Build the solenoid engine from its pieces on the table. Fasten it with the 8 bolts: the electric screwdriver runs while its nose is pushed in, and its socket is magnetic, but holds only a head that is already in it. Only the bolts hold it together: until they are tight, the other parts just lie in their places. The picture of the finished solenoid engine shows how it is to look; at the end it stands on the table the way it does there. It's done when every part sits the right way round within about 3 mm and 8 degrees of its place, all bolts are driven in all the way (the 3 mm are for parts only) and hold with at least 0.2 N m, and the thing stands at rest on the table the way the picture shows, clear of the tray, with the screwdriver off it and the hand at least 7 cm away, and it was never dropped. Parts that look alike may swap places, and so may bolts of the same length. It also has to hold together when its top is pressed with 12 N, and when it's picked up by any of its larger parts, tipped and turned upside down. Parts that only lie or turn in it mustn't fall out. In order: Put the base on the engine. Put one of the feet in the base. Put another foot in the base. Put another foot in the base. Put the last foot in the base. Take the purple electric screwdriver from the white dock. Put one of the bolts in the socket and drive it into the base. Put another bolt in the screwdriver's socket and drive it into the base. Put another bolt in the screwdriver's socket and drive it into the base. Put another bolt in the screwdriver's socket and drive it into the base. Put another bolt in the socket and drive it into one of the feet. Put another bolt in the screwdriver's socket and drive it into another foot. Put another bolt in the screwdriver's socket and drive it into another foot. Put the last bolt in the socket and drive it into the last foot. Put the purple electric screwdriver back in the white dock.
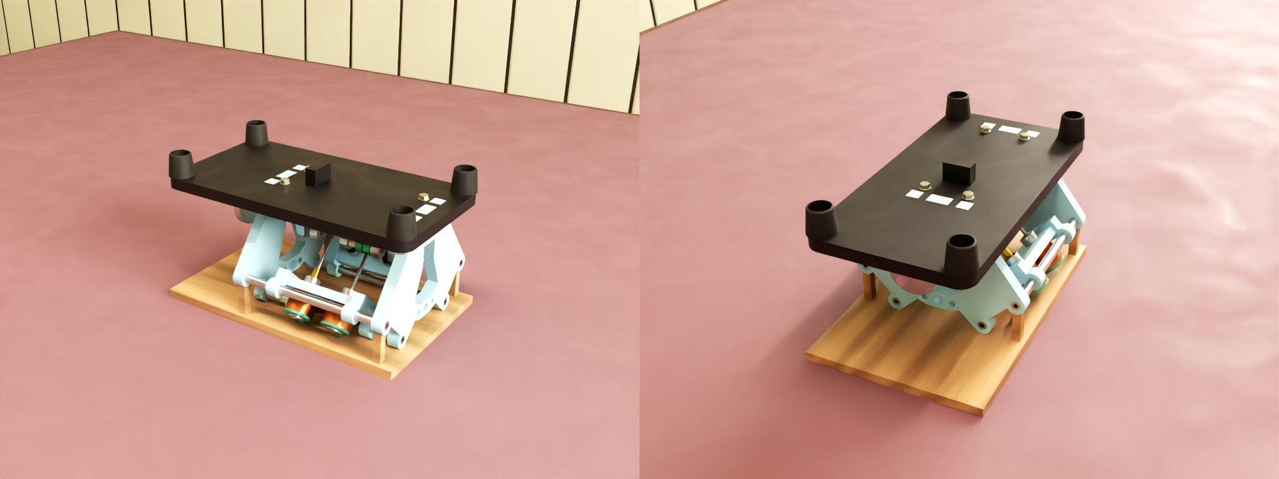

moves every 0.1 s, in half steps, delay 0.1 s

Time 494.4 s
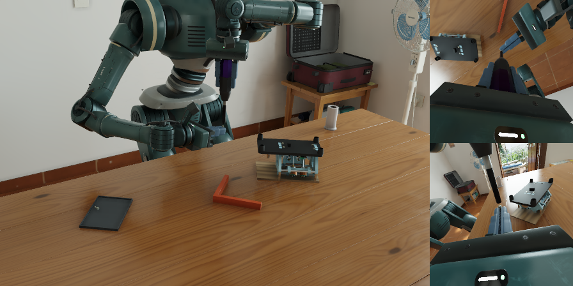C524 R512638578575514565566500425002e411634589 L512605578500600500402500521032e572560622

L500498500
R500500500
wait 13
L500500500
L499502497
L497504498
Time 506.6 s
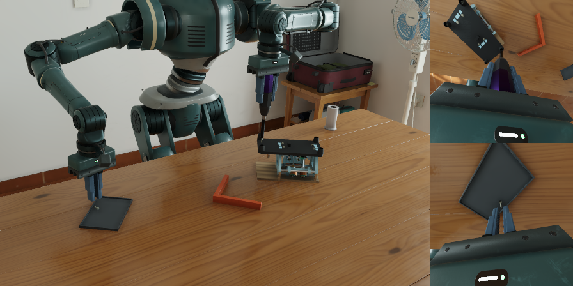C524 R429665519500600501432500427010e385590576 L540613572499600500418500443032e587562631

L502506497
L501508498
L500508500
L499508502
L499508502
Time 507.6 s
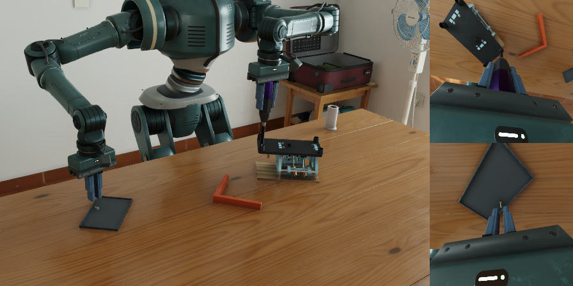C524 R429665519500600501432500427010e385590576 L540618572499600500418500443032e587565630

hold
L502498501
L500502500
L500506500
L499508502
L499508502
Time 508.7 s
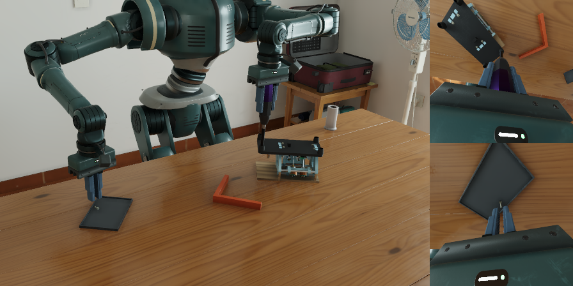C524 R429665519500600501432500427010e385590576 L540620572499600500418500443032e587566630

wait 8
L498500499
hold
L498500499
hold
L498498503
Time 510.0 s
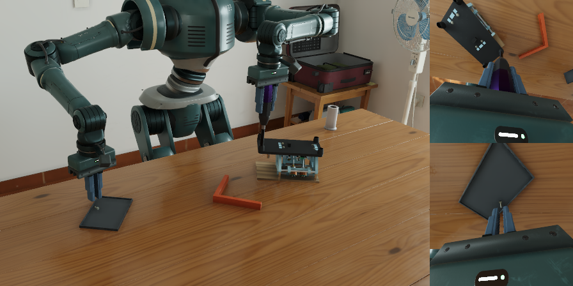C524 R429665519500600501432500427010e385590576 L540620572500600501418500443032e587566630

L500498504
L503498502
hold
L502500501
L500500500
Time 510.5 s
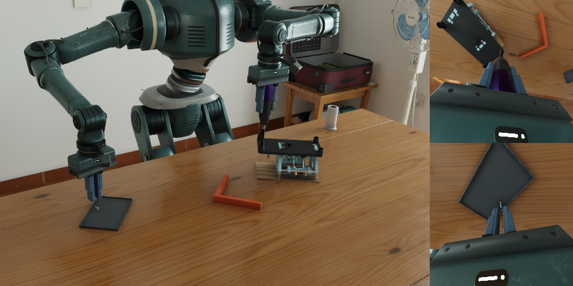C524 R429665519500600501432500427010e385590576 L540620572499600500418499443032e588566631

hold
hold
hold
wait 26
R503502499
R506506497
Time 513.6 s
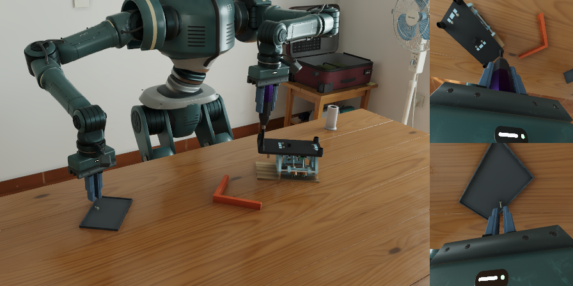C524 R429665519500600501432500427010e385591576 L540620572499600500418499443032e587566631

R509514491
R511520488500502500500
R510520490
R508516493
R505514496
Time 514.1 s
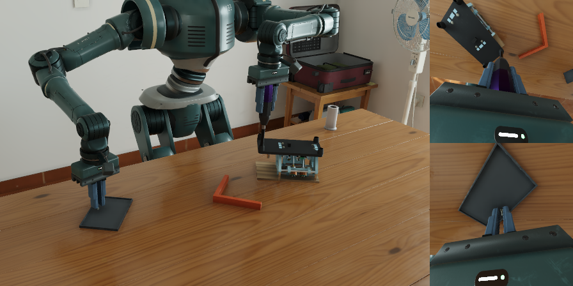C524 R432670517500600501431501427010e388596575 L540620572499600500418499443032e587566631

R502514497
R500510500
R499506502
hold
R500502500
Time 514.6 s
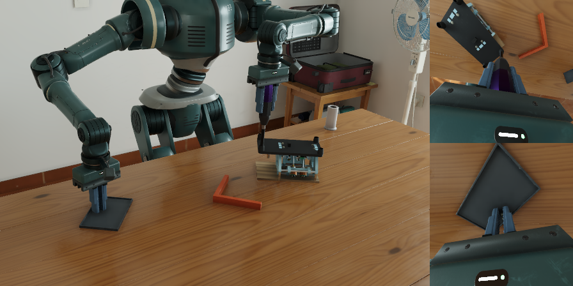C524 R432672516500600501431500427010e389599575 L540620572499600500418499443032e587566631

R500500500500500500490
hold
hold
hold
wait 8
R501496498
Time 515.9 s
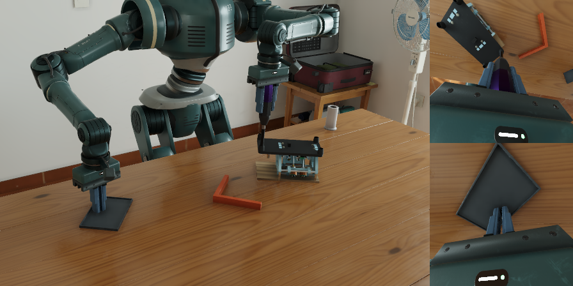C524 R432672516500600501431500427006e389599575 L540620572499600500418499443032e587566631

R501490498500496500500
R503488499500490500500
R507490499500484500500
R511496501500474500500
R514498503500468500500
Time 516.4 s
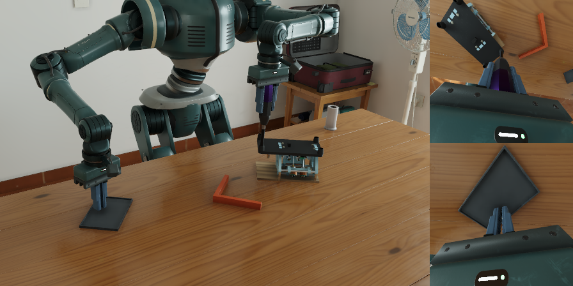C524 R433670516500600501439500421006e389598575 L540620572499600500418499443032e587566631

R513498501500466500500
R512500500500468500500
R511502501500472500500
R508506502500478500500
R503510502500488500500
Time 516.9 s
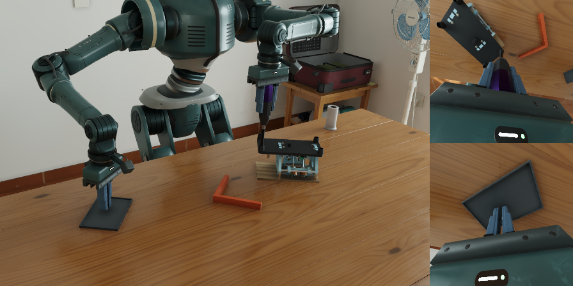C524 R436670516500600501465500406006e391599574 L540620572499600500418499443032e587566631

R502510501500496500500
R501508503
R500506500500500500514
R500502500500500500506
hold
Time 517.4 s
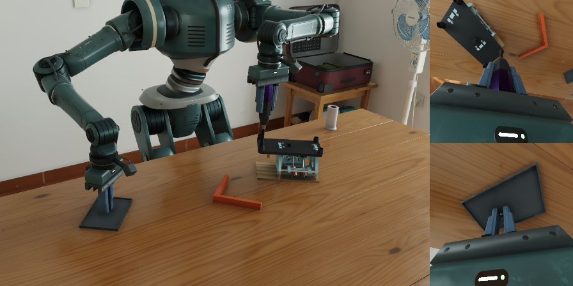C524 R437672517500600501468501405015e391600574 L540620572499600500418499443032e587566631

hold
hold
R500496500
R497490501
R495482502
R491478504500500500503
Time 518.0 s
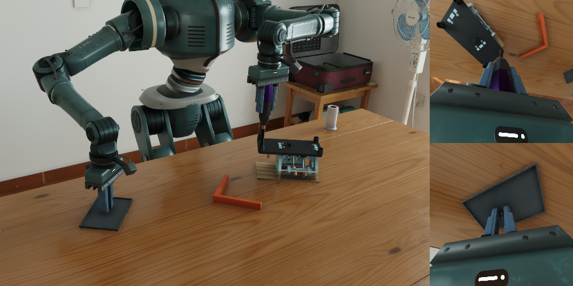C524 R436671517500600501468501405012e391599574 L540620572499600500418499443032e587566631

R487476507
R484478507500500500496
R485484506
R491490504
R495496502
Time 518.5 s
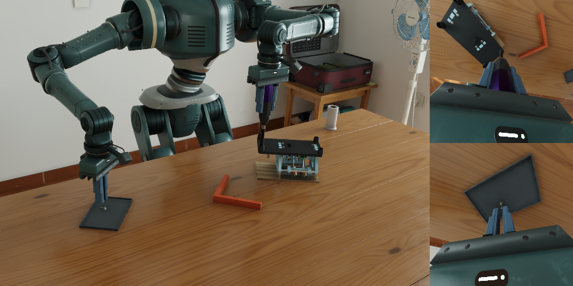C524 R433665518500600500468500405008e387593575 L540620572499600500418499443032e587566631

hold
hold
hold
hold
hold
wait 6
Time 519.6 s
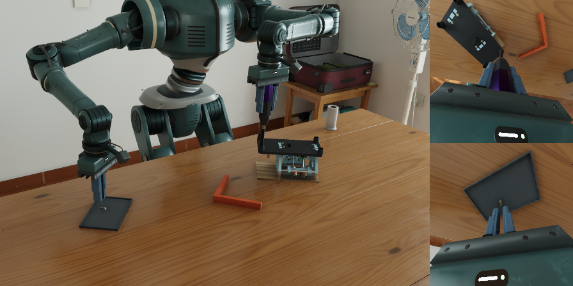C524 R432665519500600501468500405008e387592575 L540620572499600500418499443032e587566631

hold
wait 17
R500502500500502500500
R500510500500506500500
R500518500500510500500
R502524501500514500500
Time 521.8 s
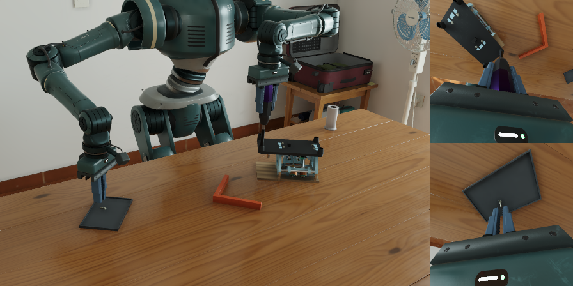C524 R432667519500600501465500406008e387593575 L540620572499600500418499443032e587566631

R502524501500512500500
R501518498500506500500
R500514500
R500510500
R500506500
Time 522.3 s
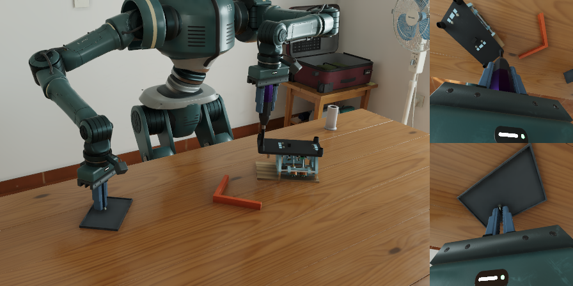C524 R433672519500600501459501409008e388597575 L540620572499600500418499443032e587566631

R500502500
hold
R500500500500500500492
hold
hold
hold
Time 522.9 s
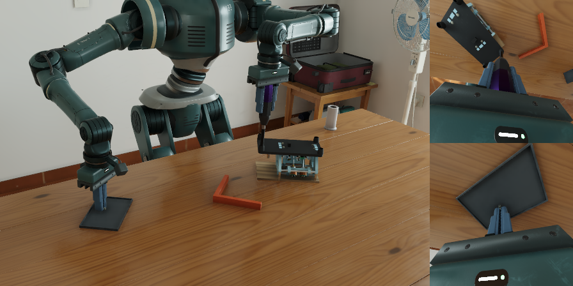C524 R433672519500600501459501409001e388597575 L540620572499600500418499443032e587566631

hold
hold
hold
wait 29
L500504500
L500508500
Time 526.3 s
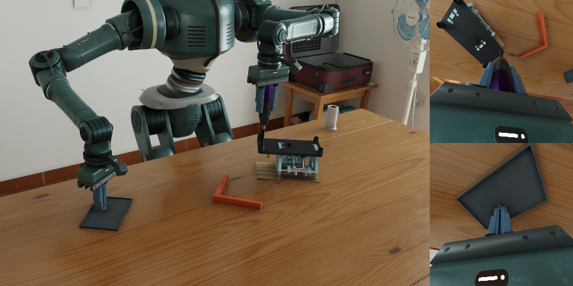C524 R433672519500600501459501409002e388597575 L540620572499600500418499443032e587566631

L502508501
R500500500 L502508501
hold
L502508501
hold
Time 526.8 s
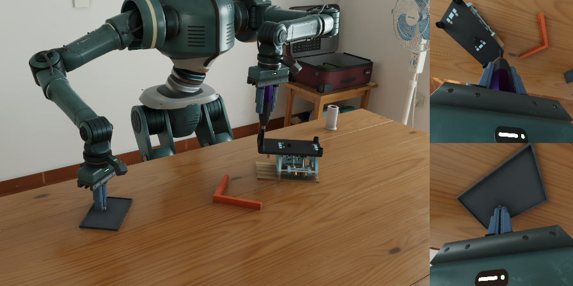C524 R433672519500600501459501409002e388597575 L540621572499600500418499443032e588566631

R500500500 L500510500
hold
hold
hold
hold
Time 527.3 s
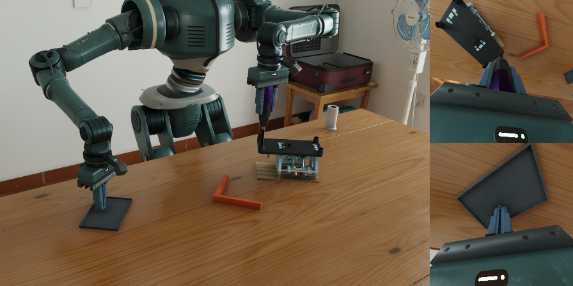C524 R433672519500600501459501409002e388597575 L540621572499600500418499443032e587566630

hold
hold
hold
R500496500 L502508501
R500488500
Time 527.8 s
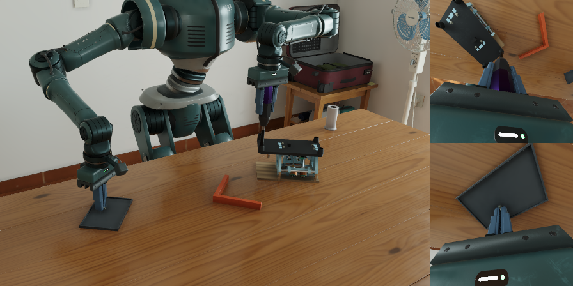C524 R433672519500600501459501409002e388596575 L540621572499600500418499443032e587566631

R506476501501498498500 L502510501
R518466505504494497500
R536462513508488493500
R558464523513482489500
R577472530518476485500
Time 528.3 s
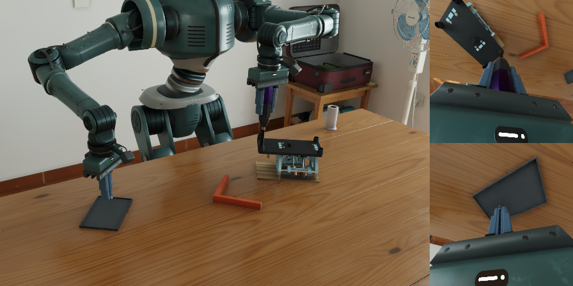C524 R440663522505600507467508406002e389596574 L540621572499600500418499443032e588567631

R592480536521470482500 L502510501
R599484537521468479500
R602482534520468477500
R598482534519470474500
R592482536519470474500 L500510500
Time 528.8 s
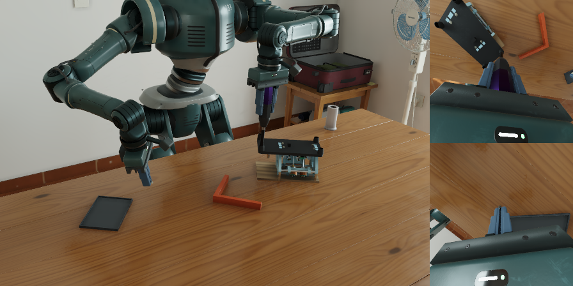C524 R467658531520594529500529404002e403607568 L540621572499600500418499443032e588567631

R592482536517470473500
R593480534516472472500e561536488
R593480534515474469500
R595478535513474468500
R598478534513474468500 L502510501
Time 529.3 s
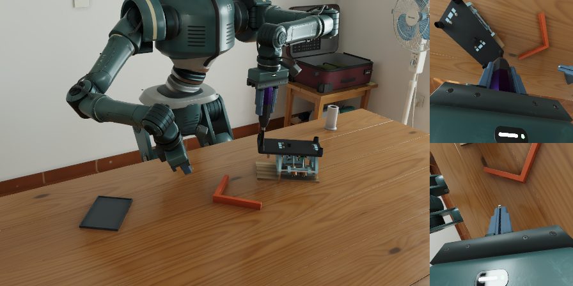C524 R490652540532582548532538413002e416614565 L540622572499600500418499443032e587567630

R597478531512476466500
R595478530511476465500
R594478532511478465500
R593478534511480465500
R593480534510482462500 L502510501
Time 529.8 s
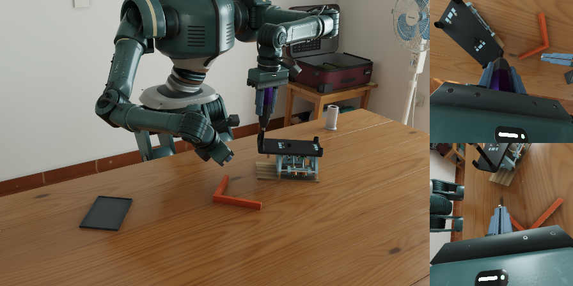C524 R517646549543563565562531428002e436619563 L540622572499600500418499443032e588567631

R594480532508484461500
R595478530508484461500
R591480530507486463500
R585488532506490464500
R572500531505492471500 L500510500
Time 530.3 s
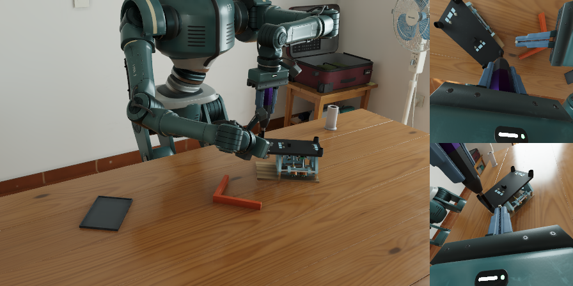C524 R545640559552537577581507442002e460621566 L540622572499600500418499443032e588567631

R557512529504494481500
R544520532501498489500
R535522536
R526522535e514518524
R519518531
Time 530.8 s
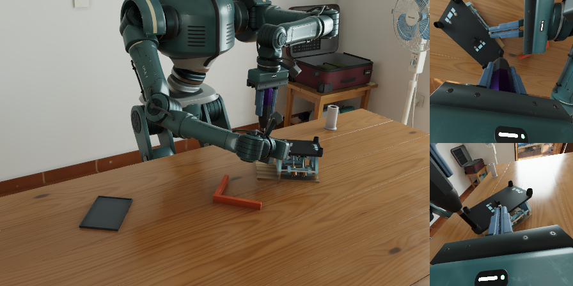C524 R557645569553531579583500444002e469623572 L540622572499600500418499443032e587567630

R512516523 L502510501
R507514513
R503514506
R501512503
R499506502
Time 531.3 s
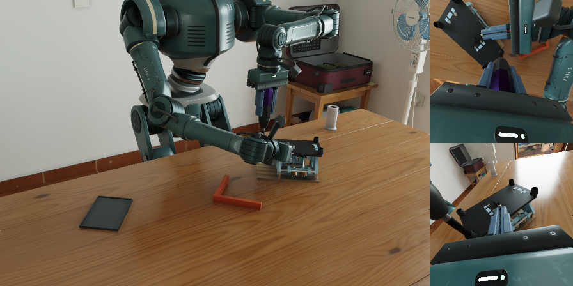C524 R559648572553531579583499444002e470625574 L540622572499600500418499443032e588567631

R499506502 L502510501
hold
hold
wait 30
L502506501
L502502501
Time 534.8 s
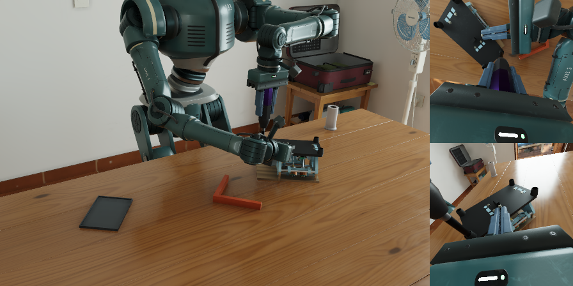C524 R559648573553530579583499444002e470625574 L540622572499600500418499443032e588567631

L502496501
L502486501
L500474500
L495460502501504498500
R498504499 L488460500500510500500
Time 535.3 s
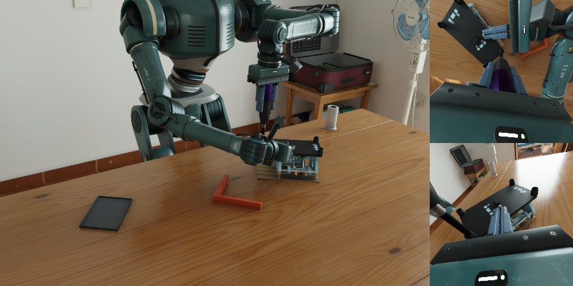C524 R559648573553530579583499444002e470625574 L540618572499600500417500443032e587565631

R497500498 L483462502500516500500
R496492495 L476464505500522500500
R488478484 L468468507500528500500
R480468475 L461472508500534500500
R465466473501502498500 L450474511500540500500
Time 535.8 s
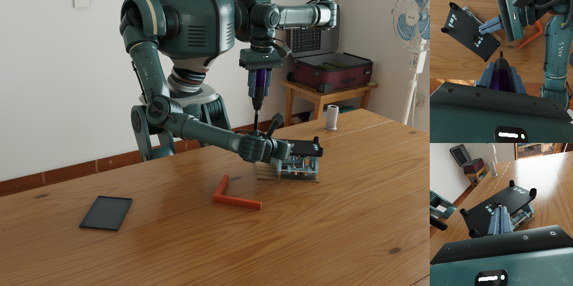C524 R557645570553531579583500444002e469625573 L534609574500600500408500462032e584560629

R448466478504504497500 L444474514500544500500
R435472493506508497500 L444476514500544500500
R428480510507510495500 L447478514499542502500
R422488521508514493500 L451486514499538502500
R418494523508516493500 L455492511500534500500
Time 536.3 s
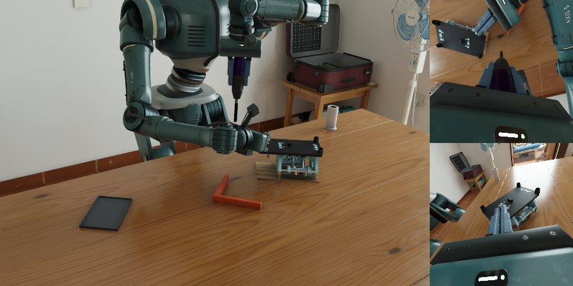C524 R541638568560526576579499438002e452630573 L519603577499600500400499502032e577557625

R412502526508514493500e398536551 L467500507500526500500
R410508530509514491500 L479506504500516500500
R421510527508514493500 L489510503500510500500
R433508522506512494500 L493510501500506500500
R451506518505508496500 L497510501
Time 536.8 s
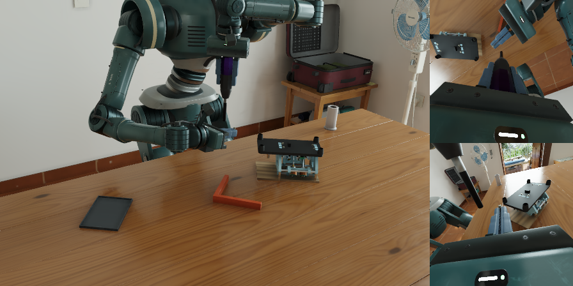C524 R518639575572517567568500427002e424638587 L512604579500600500402500521032e573558622

R469504515504504497500 L500508500
R486502508
R496502503501500498500
R500500500
hold
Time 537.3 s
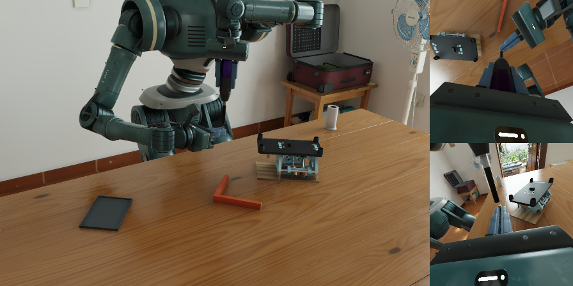C524 R512639578575514565566500425002e416639593 L512606579500600500402499521032e573559622

L502498501500502500500
hold
L500498500
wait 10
L501502498
L501504498
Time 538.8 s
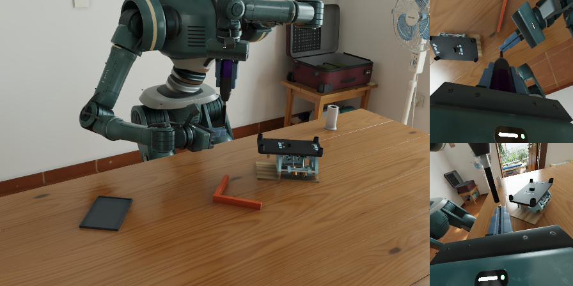C524 R512639578574514565566500425002e416639593 L512606579500600500402499522032e573559622

L502506497
L500504496
L499504497
L500502500500494500500
L500502500500480500500
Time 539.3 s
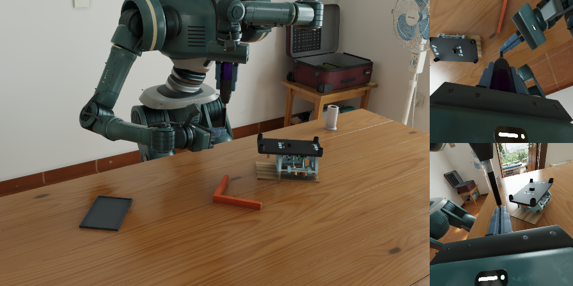C524 R512639578574514565566500425002e416639593 L512607578500600500402499522032e573560622

L500502500500466500500
L501502503500462500500
L501500503500462500500
L499500502500462500500
L498498499501462498500
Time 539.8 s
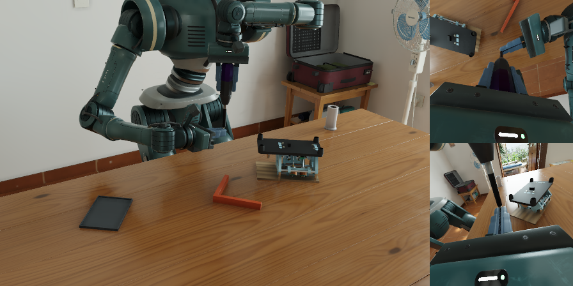C524 R512639578574514565566500425002e416639593 L512608578499600500401499489032e573559622

L498498499501462498500
L500498500500462500500
L500500500500462500500
L500500500500462500500
L499500502500462500500
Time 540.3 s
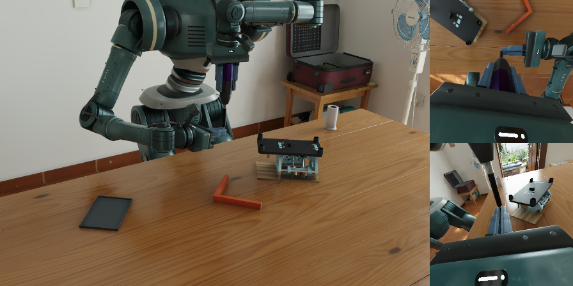C524 R512639578574514565566500425002e416639593 L512608578500600500410500457032e572558622

L499500502500462500500e500504500
L500500500500462500500
L500498500500462500500
L501498503500462500500
L501498503500462500500
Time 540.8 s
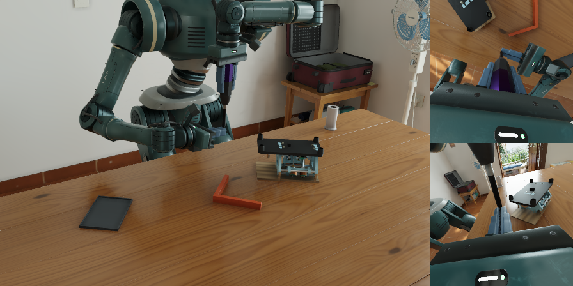C524 R512639578574514565566500425001e416639593 L512608578499600500434499424032e573558622

L500498500501462498500
L500498500501462498500
L500498500501462498500
L502498501500462500500
L500498500500462500500
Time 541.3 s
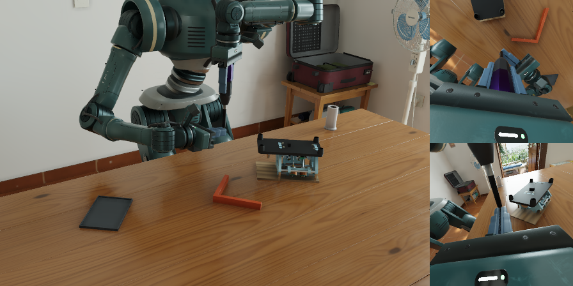C524 R512639578574514565566500425001e416639593 L512608578500600499463499407032e572556622

L500498500500466500500
L500498500501482498500
hold
hold
L500496500500500500500
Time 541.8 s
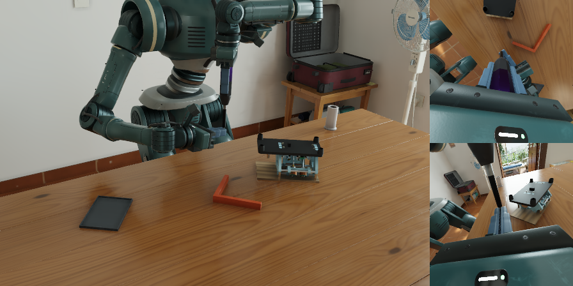C524 R512639578575514565566500425002e416639593 L512608578500600500485500401032e572555623

hold
L500498500
hold
hold
hold
hold
hold
R500500500500500500515
R499500502500500500508
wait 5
R498500499
R496498495
